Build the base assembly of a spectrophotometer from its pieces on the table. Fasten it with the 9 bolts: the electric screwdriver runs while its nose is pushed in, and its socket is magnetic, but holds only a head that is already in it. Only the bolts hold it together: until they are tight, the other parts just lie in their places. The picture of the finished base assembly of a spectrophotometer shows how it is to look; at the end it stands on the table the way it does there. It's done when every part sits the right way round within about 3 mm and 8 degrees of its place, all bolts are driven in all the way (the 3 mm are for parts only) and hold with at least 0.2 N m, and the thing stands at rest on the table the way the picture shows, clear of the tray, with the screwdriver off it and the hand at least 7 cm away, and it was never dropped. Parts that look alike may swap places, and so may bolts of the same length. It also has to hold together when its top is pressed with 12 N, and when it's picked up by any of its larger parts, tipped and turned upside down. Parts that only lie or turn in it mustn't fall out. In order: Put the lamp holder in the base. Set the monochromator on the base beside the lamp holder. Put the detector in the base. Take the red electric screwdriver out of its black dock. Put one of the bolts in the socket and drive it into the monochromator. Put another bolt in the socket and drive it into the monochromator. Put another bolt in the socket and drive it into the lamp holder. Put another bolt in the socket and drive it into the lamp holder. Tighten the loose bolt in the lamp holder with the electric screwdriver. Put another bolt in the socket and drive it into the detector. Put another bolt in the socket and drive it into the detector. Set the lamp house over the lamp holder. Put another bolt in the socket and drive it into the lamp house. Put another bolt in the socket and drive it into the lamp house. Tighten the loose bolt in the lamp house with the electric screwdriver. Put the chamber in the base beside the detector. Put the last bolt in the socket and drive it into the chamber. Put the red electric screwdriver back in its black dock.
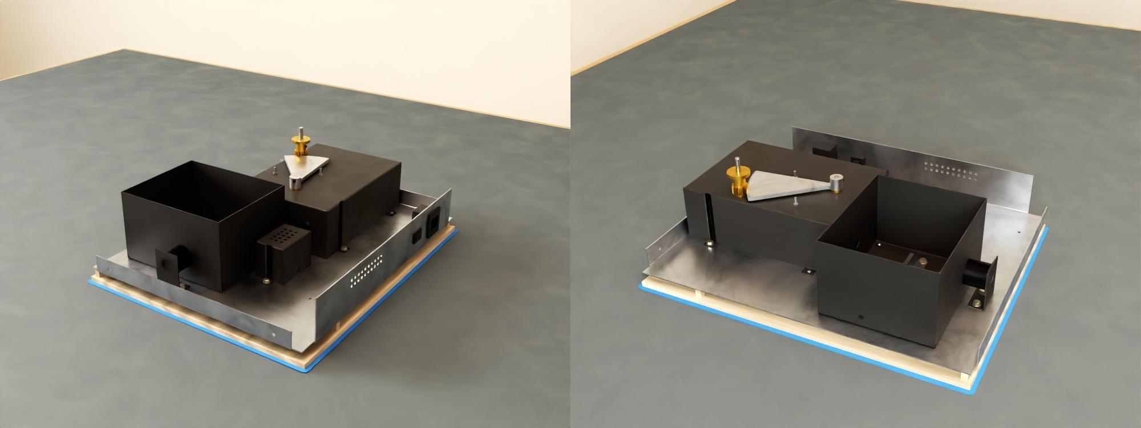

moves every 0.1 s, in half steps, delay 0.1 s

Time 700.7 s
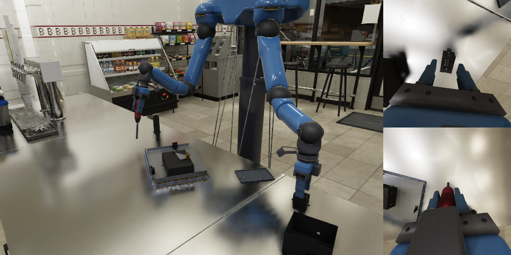C521 R422600580474594478436500577036e491583638 L594639443501600501565499576050e592569522

L500516500
L500518500
L500516500
L501514502
L500508500
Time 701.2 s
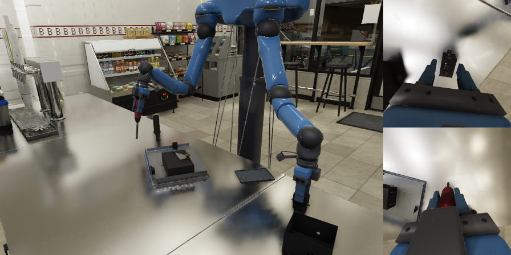C521 R422600580474594478436500577036e491583638 L594644443501600501565499576050e592568520

L502502499
hold
hold
L500500500500500500460
L500500500500500500460
L500498500500500500460
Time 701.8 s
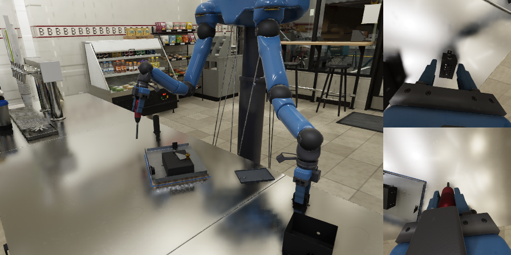C521 R422600580474594478436500577036e491583638 L594645443501600501565499576050e593567520

hold
L501500502500500500465
hold
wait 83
L500496500
L501490502
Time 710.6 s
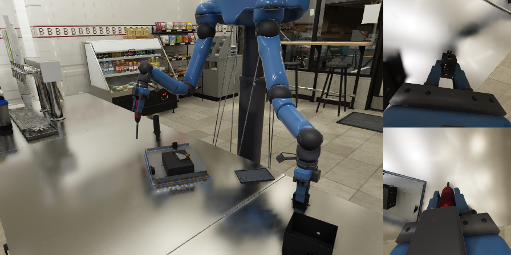C521 R422600580474594478436500577036e491583638 L594645443501600501565499576031e592567520

L500478500498500501500
L499462496496502501500
L496446491492504499500
L489428478482508499500
L482414469472512499500
